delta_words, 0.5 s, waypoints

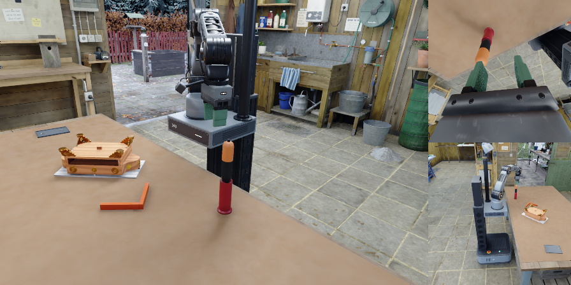R 9 257 795, -1 100 1, -41 -1 91, 53. Base. Camera 549, 1 39 92, 100 -3 0

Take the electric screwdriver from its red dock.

R right 37 down 24 near 40 tipaway 0 open 3 B500500500
